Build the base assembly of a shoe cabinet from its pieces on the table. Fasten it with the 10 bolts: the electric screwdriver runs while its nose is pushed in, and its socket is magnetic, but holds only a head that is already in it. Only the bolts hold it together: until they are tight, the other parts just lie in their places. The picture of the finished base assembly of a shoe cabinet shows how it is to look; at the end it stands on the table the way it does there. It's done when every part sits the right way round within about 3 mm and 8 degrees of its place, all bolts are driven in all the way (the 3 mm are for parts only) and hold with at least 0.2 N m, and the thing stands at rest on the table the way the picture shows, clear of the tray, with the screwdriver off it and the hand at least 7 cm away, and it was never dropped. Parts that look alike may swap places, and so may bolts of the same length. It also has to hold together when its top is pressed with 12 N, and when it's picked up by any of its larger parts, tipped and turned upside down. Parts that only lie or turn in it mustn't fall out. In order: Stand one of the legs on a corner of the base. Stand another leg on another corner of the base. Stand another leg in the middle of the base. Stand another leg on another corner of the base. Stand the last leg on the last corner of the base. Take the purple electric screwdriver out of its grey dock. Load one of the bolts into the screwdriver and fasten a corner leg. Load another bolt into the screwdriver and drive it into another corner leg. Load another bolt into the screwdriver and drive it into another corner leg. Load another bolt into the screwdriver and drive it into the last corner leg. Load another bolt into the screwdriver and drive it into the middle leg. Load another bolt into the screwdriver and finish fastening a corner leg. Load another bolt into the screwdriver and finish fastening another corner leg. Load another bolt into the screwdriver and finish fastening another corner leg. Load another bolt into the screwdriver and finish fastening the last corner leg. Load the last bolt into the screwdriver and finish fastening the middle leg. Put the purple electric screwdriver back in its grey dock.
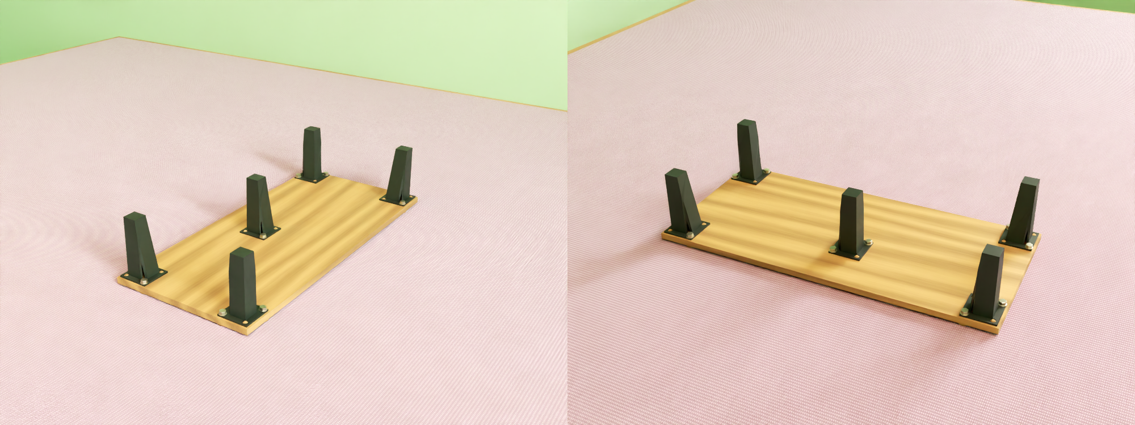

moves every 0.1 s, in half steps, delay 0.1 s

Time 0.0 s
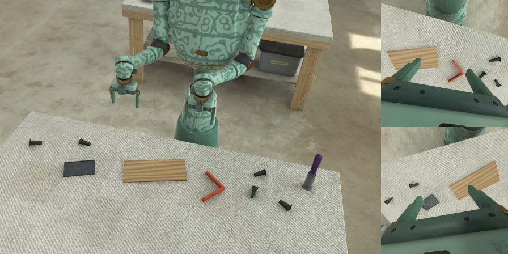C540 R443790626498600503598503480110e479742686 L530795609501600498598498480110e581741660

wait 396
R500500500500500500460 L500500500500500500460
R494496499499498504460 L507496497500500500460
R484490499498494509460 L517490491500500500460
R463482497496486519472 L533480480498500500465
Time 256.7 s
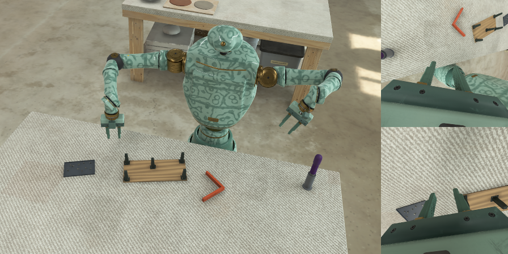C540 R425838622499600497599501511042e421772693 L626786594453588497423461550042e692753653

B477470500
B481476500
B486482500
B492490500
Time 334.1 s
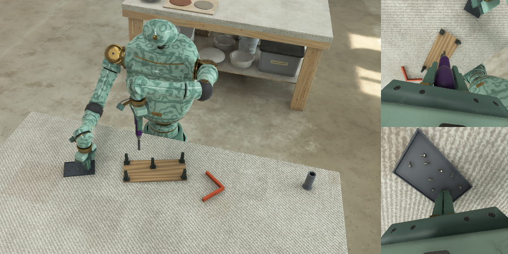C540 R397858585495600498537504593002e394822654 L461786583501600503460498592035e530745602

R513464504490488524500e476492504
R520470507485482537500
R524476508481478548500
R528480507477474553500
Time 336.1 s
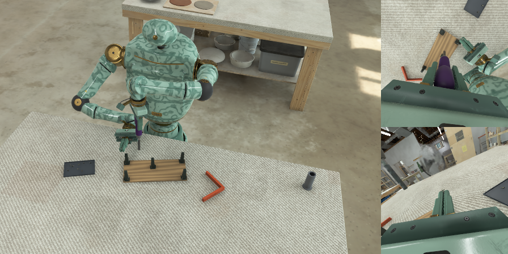C540 R442832592501500400401513499002e373816663 L461786583501600503460498592035e530745602

R561486511497446519500
R555486498501456516500e480448471
R543486482502470512500
R533486469501484506500
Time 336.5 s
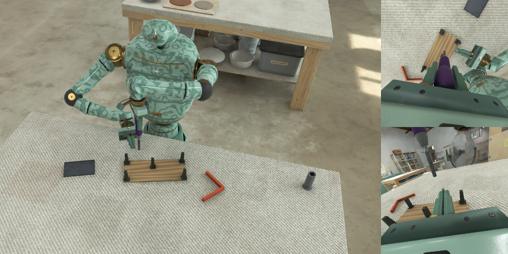C540 R455829593536501407407500464002e369806658 L461786583501600503460498592035e530745602

R524488463
R515490469500498500500
R508494480
R504496491
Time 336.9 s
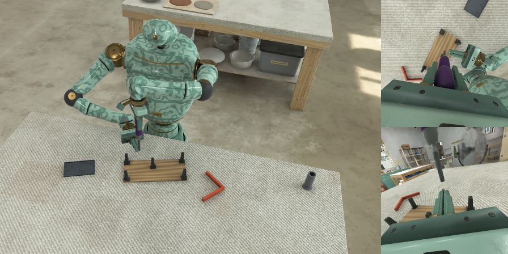C540 R459827586541502409409498459002e372804654 L461786583501600503460498592035e530745602

hold
R500498500
hold
hold
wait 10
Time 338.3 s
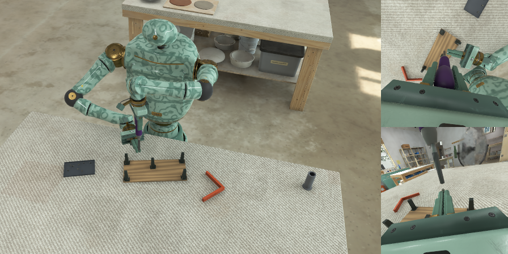C540 R460827585541502409409499459002e372804654 L461786583501600503460498592035e530745602

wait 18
L498498509
L497500515
L497502515
L496502513
L498502509
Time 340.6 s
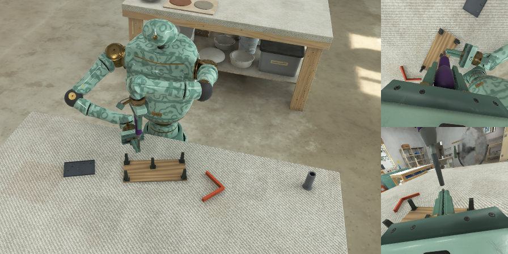C540 R460827585541502409409499459002e372804654 L460786585501600503460498592035e530746602

L499502504
L500504502
L500502502
R500498502 L499500504
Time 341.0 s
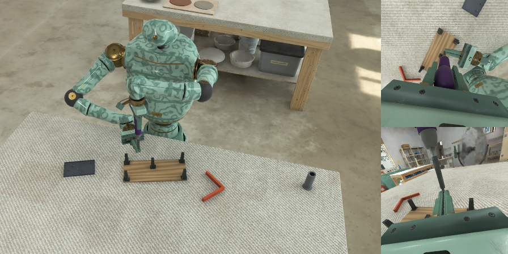C540 R460827585541502409409499459002e372804654 L460788586501600503460498592035e530747602

L499500506
L499500506
L499500506
L501500506
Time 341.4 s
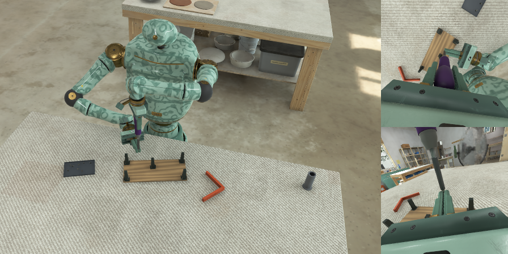C540 R460827585541502409409499459002e372804654 L460788587501600503460498592035e530747602

hold
L498500502
R500496500500500500500 L496500501
R500496500504500501500 L498500502
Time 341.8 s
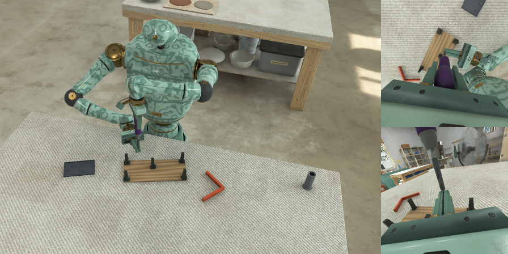C540 R460827585541502409409499459002e372804654 L460788588501600502460498592035e529747602

R502496502511500504500 L502500502500492502500
R503498504513500506500 L504500501500458502500
R500498502516500507500e497470482 L502500500500424502500
R498500502518500507500 L500498500500404502500
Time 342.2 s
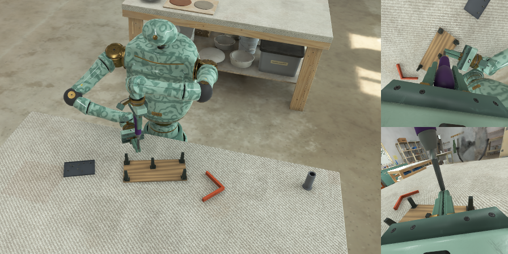C540 R460827586541511409409499459001e371800651 L460788587500600502442498581035e530748601

R498498502515500505500 L500498500500398502500
L502498502500398502500e495522495
L500498502500400500500
L500498502500398500500
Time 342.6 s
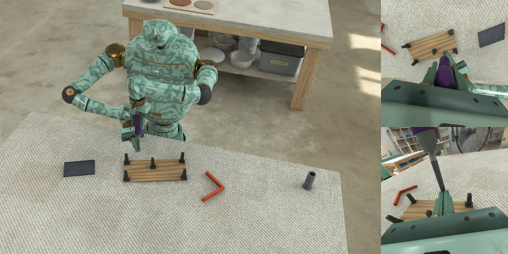C540 R460827586540521411409500459001e371796649 L460788587498600501402498520035e529752601

L500498502500406500500
L500498502500442500500
hold
hold
